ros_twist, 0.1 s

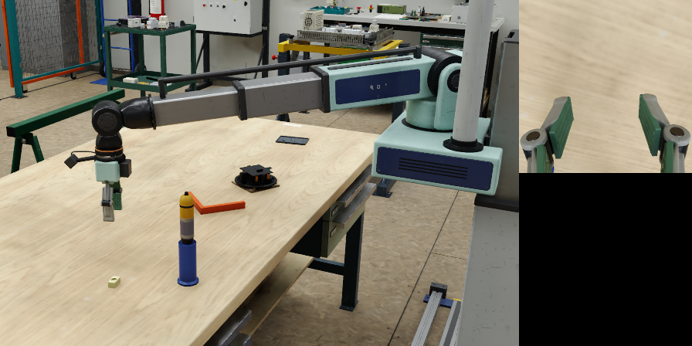R 700 490 867, 0 0 -100, 35 -94 1, 58. Base. Camera -197 1681 1488, 38 -86 -34, -91 -41 2

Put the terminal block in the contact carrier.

twist: {linear: {x: -0.118, y: 0.176, z: 0.002}, angular: {x: 0.02, y: -0.03, z: -0.20}}
gripper: {position: 0.058}
cmd_vel: {linear: {x: 0.000, y: 0.000}, angular: {z: 0.00}}
